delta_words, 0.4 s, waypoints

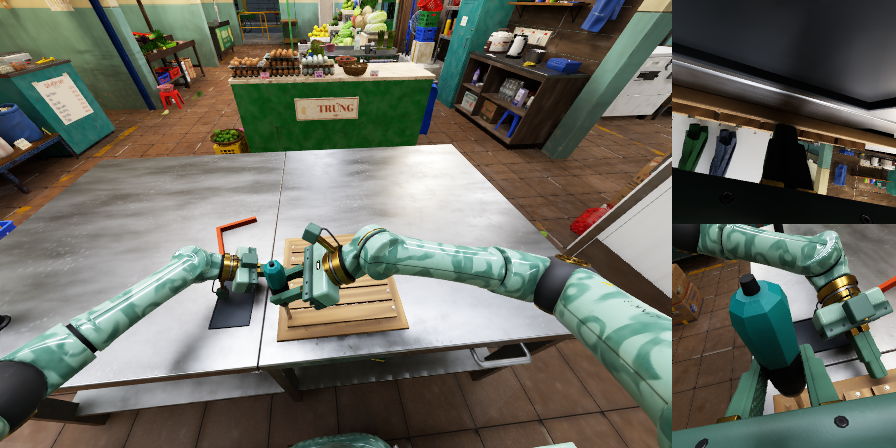R -111 401 220, -87 50 -6, -6 0 100, 32. L -150 531 344, 84 50 23, -27 0 96, 0. Base. Head -6 45. Camera 562, 0 71 71, 100 0 0

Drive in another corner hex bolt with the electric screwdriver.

R right 1 down 6 tipright 1 close 10 L left 1 down 3 tipaway 0 B500500499
